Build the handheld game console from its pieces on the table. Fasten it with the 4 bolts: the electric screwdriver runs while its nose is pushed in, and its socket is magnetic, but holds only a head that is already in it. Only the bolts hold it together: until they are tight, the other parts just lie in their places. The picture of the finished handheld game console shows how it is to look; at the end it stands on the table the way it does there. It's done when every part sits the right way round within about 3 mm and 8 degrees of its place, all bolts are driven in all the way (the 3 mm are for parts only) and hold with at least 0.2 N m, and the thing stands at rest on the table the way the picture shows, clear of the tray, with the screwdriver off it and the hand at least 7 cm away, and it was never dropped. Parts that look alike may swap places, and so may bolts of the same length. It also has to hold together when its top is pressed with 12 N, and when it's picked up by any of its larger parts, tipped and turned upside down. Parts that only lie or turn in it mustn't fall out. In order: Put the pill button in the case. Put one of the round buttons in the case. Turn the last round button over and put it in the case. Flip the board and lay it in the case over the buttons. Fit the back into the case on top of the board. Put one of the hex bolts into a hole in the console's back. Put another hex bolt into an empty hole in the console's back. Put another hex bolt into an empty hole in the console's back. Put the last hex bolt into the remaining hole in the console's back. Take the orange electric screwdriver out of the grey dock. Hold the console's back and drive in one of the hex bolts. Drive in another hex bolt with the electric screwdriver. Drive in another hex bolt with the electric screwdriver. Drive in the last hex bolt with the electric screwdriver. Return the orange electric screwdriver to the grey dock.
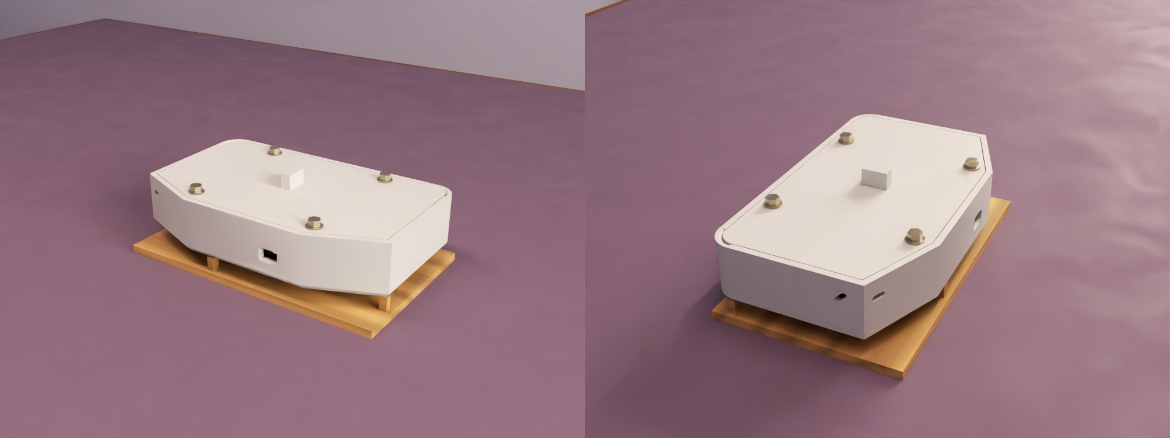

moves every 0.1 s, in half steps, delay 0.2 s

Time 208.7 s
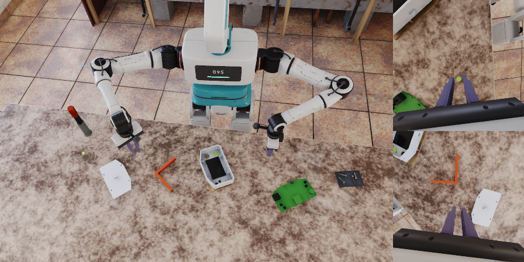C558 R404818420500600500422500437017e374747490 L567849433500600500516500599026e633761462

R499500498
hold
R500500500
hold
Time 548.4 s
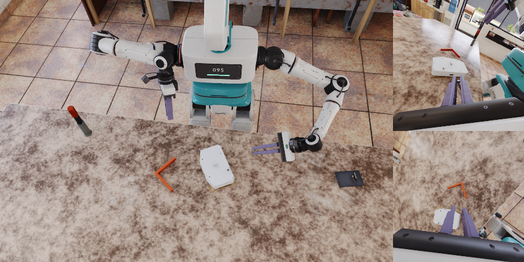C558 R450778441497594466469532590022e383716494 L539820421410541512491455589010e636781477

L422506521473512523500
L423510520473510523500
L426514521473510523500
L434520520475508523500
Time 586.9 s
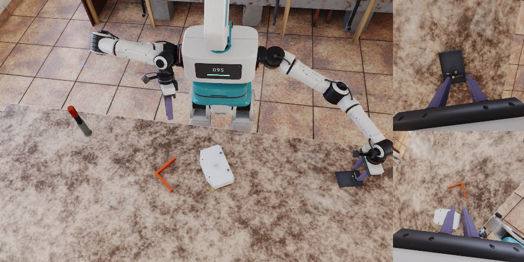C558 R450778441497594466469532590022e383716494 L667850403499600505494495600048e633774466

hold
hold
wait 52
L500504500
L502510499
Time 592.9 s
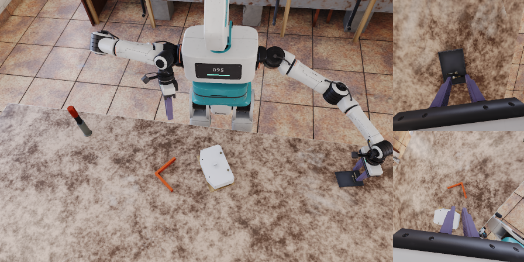C558 R450778441497594466469532590022e383716494 L667853403500600504494495600042e632775466

L500512500
hold
L502506499
hold
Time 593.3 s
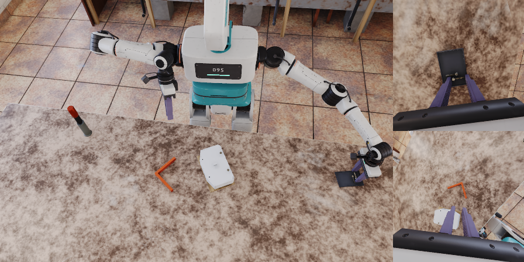C558 R450778441497594466469532590022e383716494 L667855403500600504494496600042e632776465

hold
hold
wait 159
L500506500499500498460
L500506500499500498460
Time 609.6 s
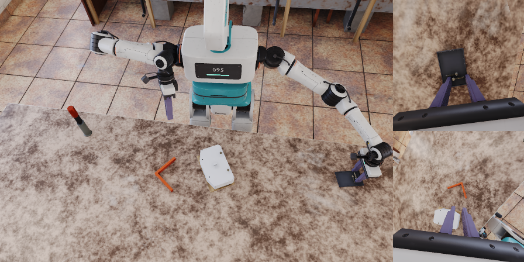C558 R450778441497594466469532590022e383716494 L667855403499600505494495600042e631776465

L502506499500500500460
L501506497500500500462
hold
hold
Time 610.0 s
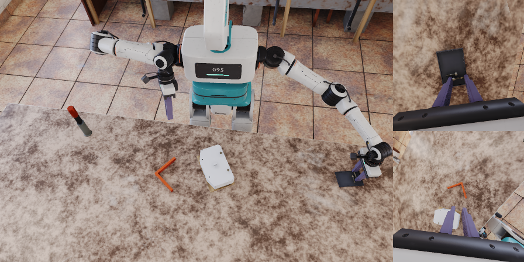C558 R450778441497594466469532590022e383716494 L667855403500600505494495600036e631776465

L499502498
L499494498
L493484503
L483474515
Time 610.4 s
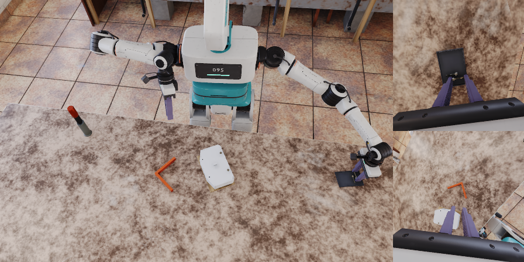C558 R450778441497594466469531590022e383716494 L667855403500600505494495600036e632776465

L471478527498500501500
R500500500 L457488535
L447496542
L444500546
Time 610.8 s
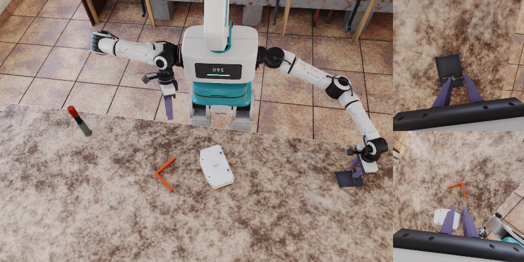C558 R450778441497594466469531590022e383716494 L661851408501600504494496600036e638772477

L449506542
L458516533
L473522522
L489522510
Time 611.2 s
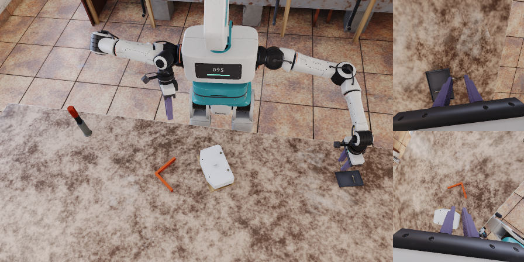C558 R450778441497594466469531590022e383716494 L650852417501600504494496600036e642764487

L499516503
L500510500
hold
hold
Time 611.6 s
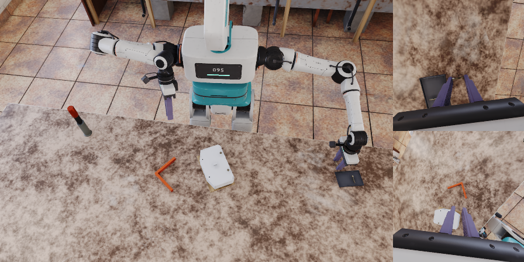C558 R450778441497594466469531590022e383716494 L649856418500600504494496600036e642765487

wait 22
L500500500500500500514
L500500500500500500507
hold
hold
hold
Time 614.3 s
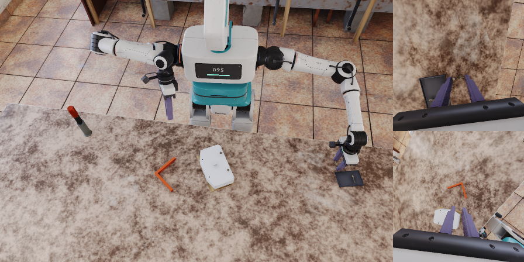C558 R450778441497594466469532590022e383716494 L649856418500600504494496600050e642765487

hold
L500498500
L500494500
L500488500
L500480500
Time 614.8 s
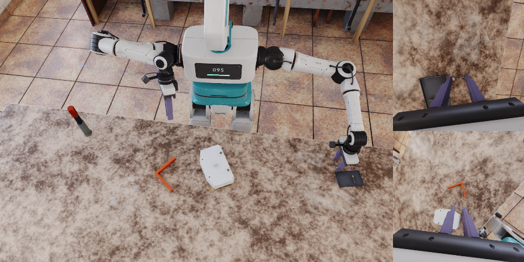C558 R450778441497594466469531590022e383716494 L649855418500600504494496600043e642764487

L500478500
L500482500
L500488500
hold
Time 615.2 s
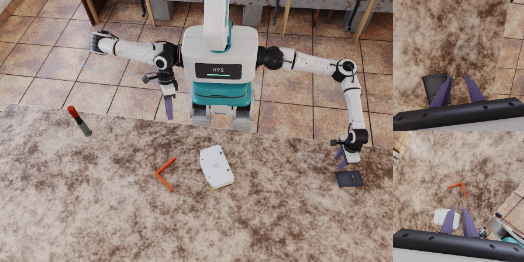C558 R450778441497594466469532590022e383716494 L649851418500600504494496600043e643762488

hold
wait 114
L500500500500500500503
L500500500502496499500
L500498500502492499495
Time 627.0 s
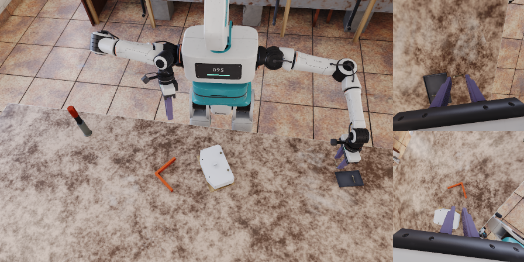C558 R450778441497594466469532590022e383716494 L649851418500600504494496600043e643762488

L500496500502484499500
L500492500502476499489
L499490498502470499500
L500488500504466498496
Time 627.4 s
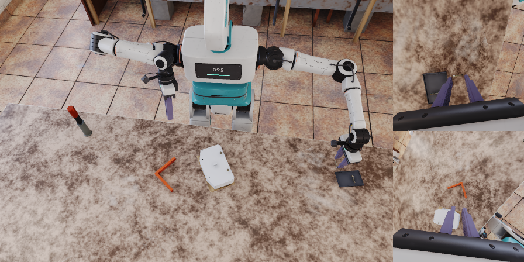C558 R450778441497594466469532590022e383716494 L649850418500600506482494598033e643763487

L500488500505466497500
L499490498504466498495
L498490496503466496500
L500490496505466496496
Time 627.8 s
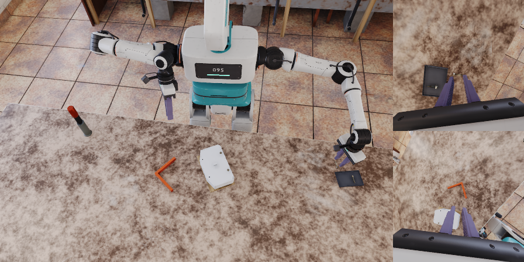C558 R450778441497594466469531590022e383716494 L649847418499600509457492590024e642764486

L500492496505464496500
L499494494503464496500
L499496494503466496500
L498498492505466496500
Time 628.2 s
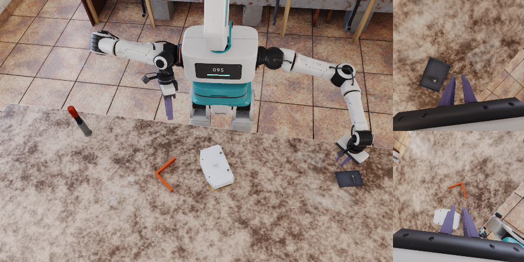C558 R450778441497594466469532590022e383716494 L649845417500599511434491574020e641766483

L498502490505466496500
L499506494505466496503
L498506496503466496500
L498508496504466494500
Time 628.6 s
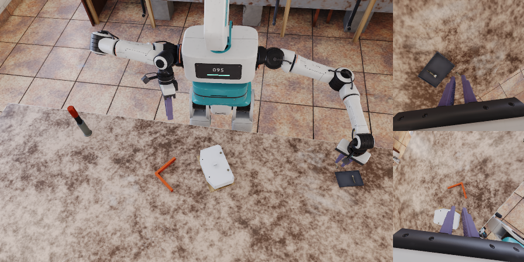C558 R450778441497594466469532590022e383716494 L648846416499599515416491554020e640770480

L500510496504466494500
L499512498504466494495
L500510500504466494500
L500510500504466494500e495502489
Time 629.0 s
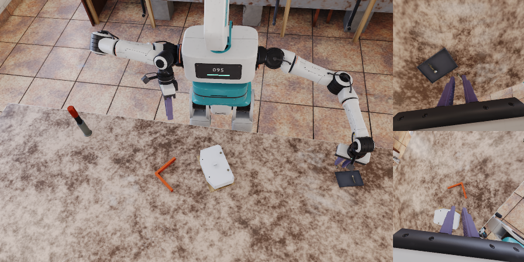C558 R450778441497594466469531590022e383716494 L648848415499598517405494529023e638772477

L499510498504468494505
L499510498504470494500
L500508500502476495500
L501506502501484497500
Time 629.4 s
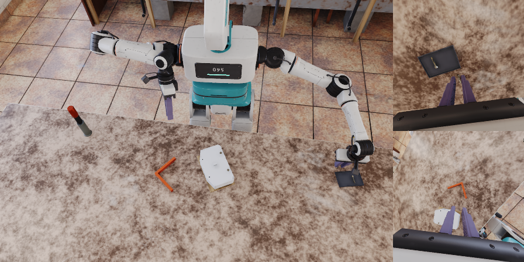C558 R450778441497594466469532590022e383715494 L648850415499598520400498504018e637773474

L501504502501490497500
hold
hold
hold
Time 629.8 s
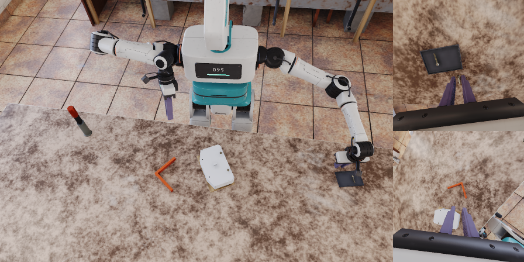C558 R450778441497594466469531590022e383715494 L648851415499598521400500496018e637774474

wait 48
L499502498
L499506498500498500500
L499514498500496500500
L500520500500496500500
L500522500
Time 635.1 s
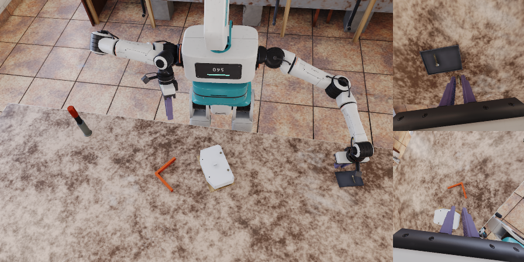C558 R450778441497594466469532590022e383715494 L648852415499598521400500495018e636775474

L502516499
L500512500
L500508500
hold
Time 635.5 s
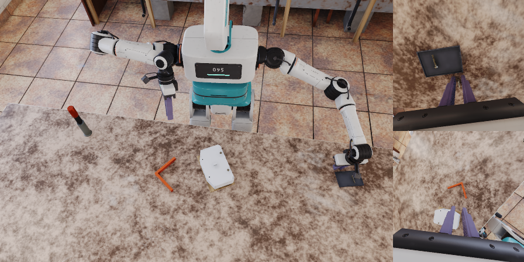C558 R450778441497594466469532590022e383715494 L648856415499598521400500493018e635776473

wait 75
L500504500500500500482
hold
hold
hold
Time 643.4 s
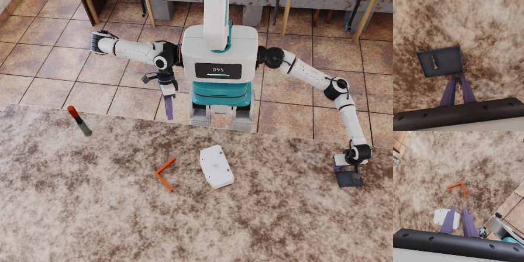C558 R450778441497594466469532590022e383715494 L648856415499598521400500493011e635776473

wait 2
L500500500
L500492500
L494474501499502503500
L484452499497506508500
L465440496494512516500
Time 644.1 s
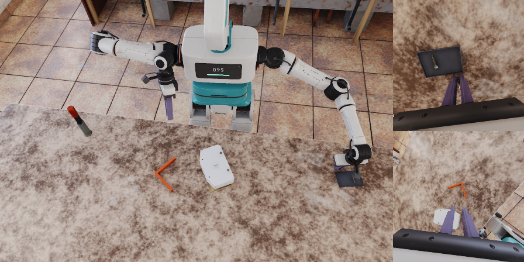C558 R450778441497594466469531590022e383715494 L647854415498598520400499494011e636775474

L443438496493518523500
L425442495492520526500
L410450491490520527500
L401458491488522527500
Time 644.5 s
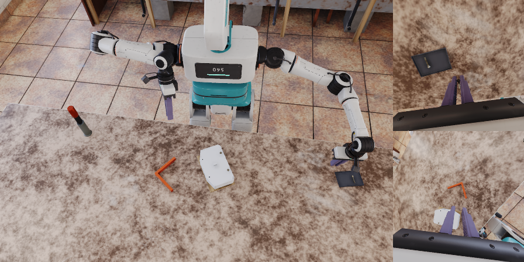C558 R450778441497594466469531590022e383715494 L636840414486598516401485507011e639770477

L398464490488522526500
L396470489486522526500
L395474487484520527500
L395476487484520527500
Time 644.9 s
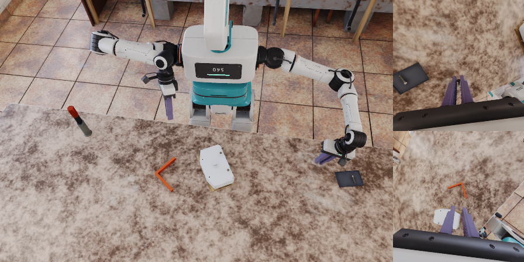C558 R450778441497594466469531590022e383715494 L613832411470595510409468526011e640769479

L396480489483520525500
L396482489481520525500
L397480486478520524500
L397482486478518524500
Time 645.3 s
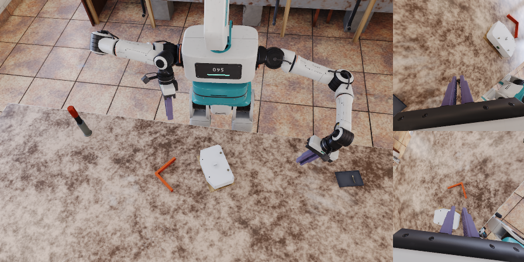C558 R450778441497594466469531590022e383715494 L590827409454589504421457544011e639771479

L396486489478518524500
L394488490478518524500
L396488489477518522500
L397490488474516521500
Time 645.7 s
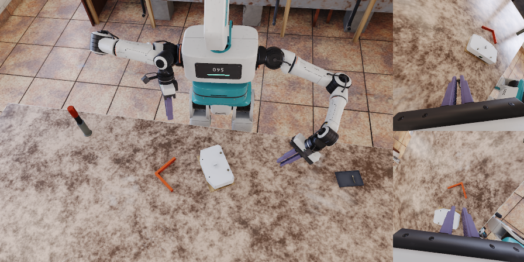C558 R450778441497594466469531590022e383715494 L566824406439579497437454562011e637776477

L397492488474514521500
L397492488474514521500
L397492488472514520500
L397494488471512518500
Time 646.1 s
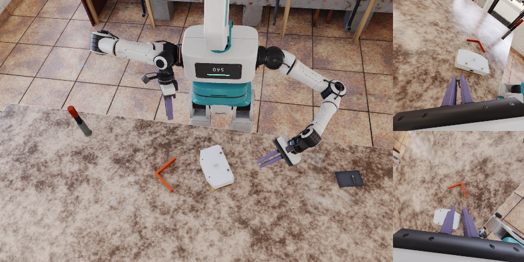C558 R450778441497594466469531590022e383715494 L543822404427568491453459578011e632784473

L397496488471510518500
L397500488471510518500
L398504490471510518500
L400508489469508519500
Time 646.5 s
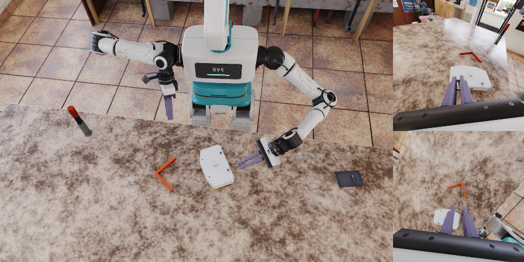C558 R450778441497594466469531590022e383715494 L520821401417554485465472589011e624795468

L400516489468506517500
L409526489470506516500
L426536493473504513500
L449540495478502510500
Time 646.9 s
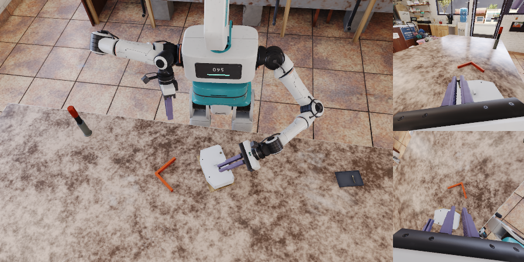C558 R450778441497594466469531590022e383715494 L498824399410538479474490596011e611807466

L472536497487502506500
L490526498495500503500
L499516498
hold
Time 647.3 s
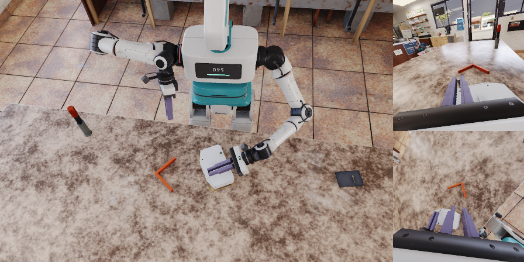C558 R450778441497594466469531590022e383715494 L490831398408531477475499597011e604814469

hold
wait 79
L500502500
hold
L500504500
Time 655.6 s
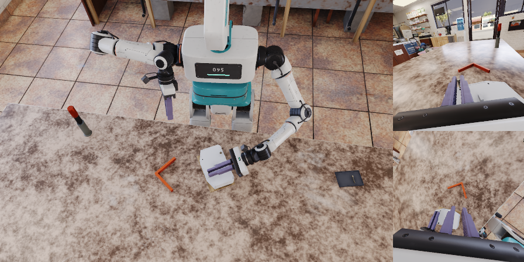C558 R450778441497594466469532590022e383715494 L491832398408531476475499597011e604814469

L500506500502500499500
L500506500
L500506500
L500506500
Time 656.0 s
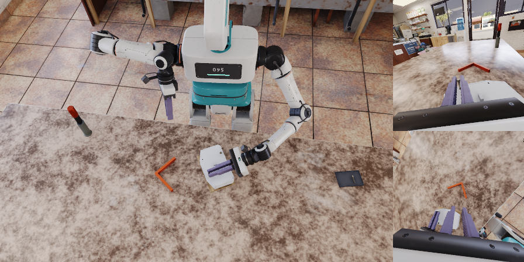C558 R450778441497594466469532590022e383715494 L491833398408531477475499597011e604814469

L500506500
L500506500
hold
hold
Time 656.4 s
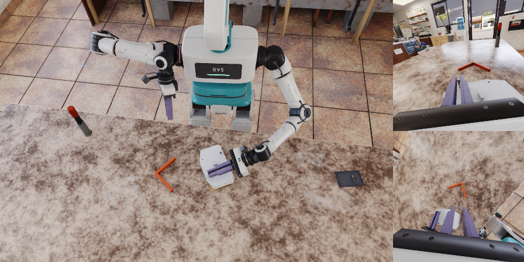C558 R450778441497594466469532590022e383715494 L491835397408531477475499597011e603814469

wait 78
L500502500
L500506500
L500510500501500502500
L500512500503500505500
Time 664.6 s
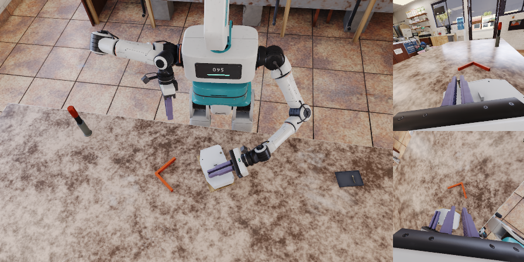C558 R450778441497594466469532590022e383715494 L491835398408531477475499597011e603815469

L500514500
L500512500501500502500
L502510499
L502506499
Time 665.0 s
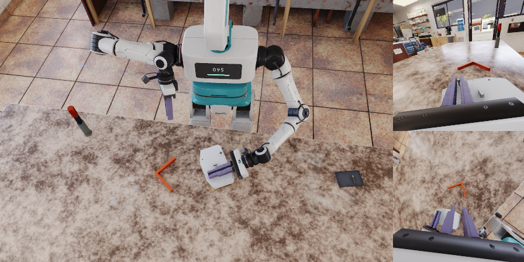C558 R450778441497594466469531590022e383715494 L491838398407529477475497597011e602816471

L500504500
hold
hold
hold
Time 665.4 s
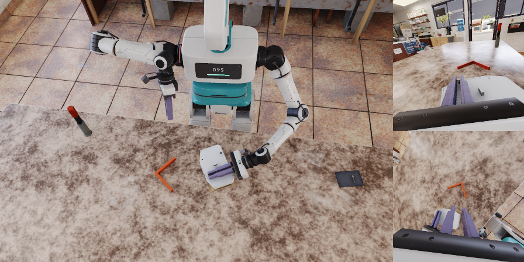C558 R450778441497594466469532590022e383715494 L491839398407529477475497597011e601817471

hold
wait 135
L500500500500500500515
L500500500500500500507
hold
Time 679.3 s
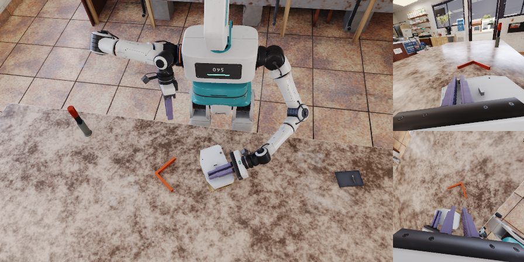C558 R450778441497594466469532590022e383715494 L491839397407529477475497597011e601817471

hold
hold
hold
L503496501
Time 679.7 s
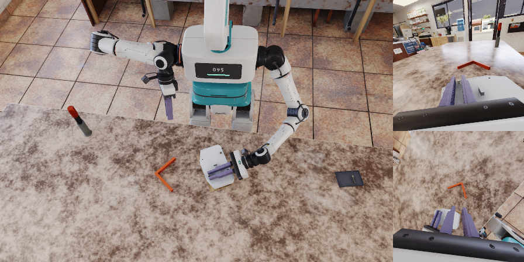C558 R450778441497594466469532590022e383715494 L491839397407529477475497597018e601817471

L507488501
L521478501504498498500
L544470504508496494500
L568470504515494491500
L588478503520490486500
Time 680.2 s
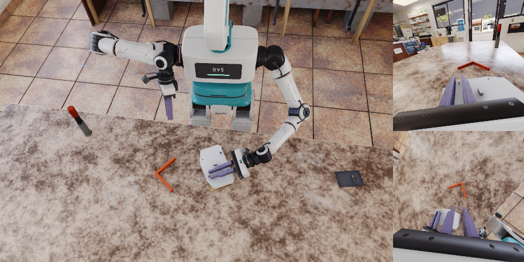C558 R450778441497594466469531590022e383715494 L494836398408531477474495596018e607813471

L600488502524486485500
L607498503526486484500
L610502504524486485500
L609502502523484483500
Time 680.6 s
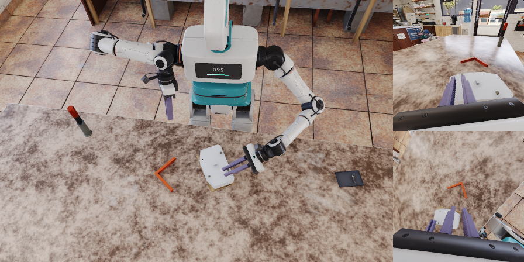C558 R450778441497594466469532590022e383715494 L515832399414544475464483592018e622801474

L611504501523484483500
L612506503524482485500
L612506503521480484500
L610506500519480484500
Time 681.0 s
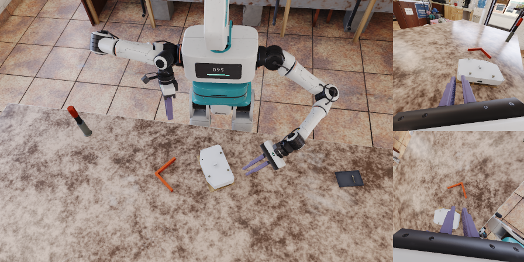C558 R450778441497594466469532590022e383715494 L540832399424559474450473582018e634787480

L610508500521480484500
L613508500520480482500
L614508502518478483500
L612510503517478483500
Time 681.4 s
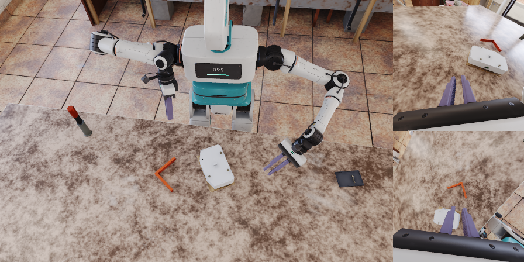C558 R450778441497594466469532590022e383715494 L564834400436572473434468568018e640773485

L612512503517478483500
L612514503517476483500
L612514503517474483500
L614514504514474482500
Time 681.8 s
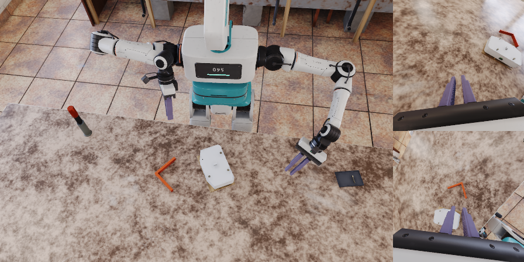C558 R450778441497594466469532590022e383715494 L590836400451583473420469551018e643763489

L614514504513476481500
L613514505511474482500
L612514503509474482500
L612516503509474482500
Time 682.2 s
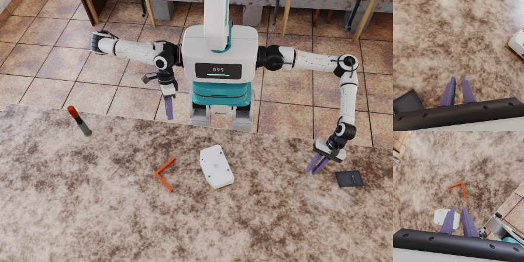C558 R450778441497594466469532590022e383715494 L615839401467591475408476531018e644758491

L611518501509472482500
L611520501509472482500
L607524503507474481500
L601528504505474482500
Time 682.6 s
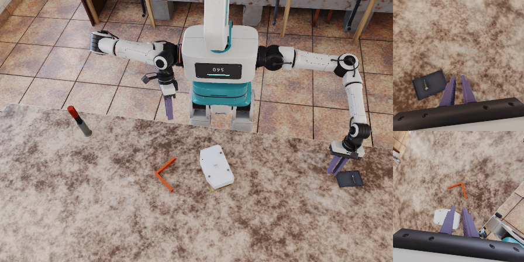C558 R450778441497594466469532590022e383715494 L640843402484596476401486510018e643760490

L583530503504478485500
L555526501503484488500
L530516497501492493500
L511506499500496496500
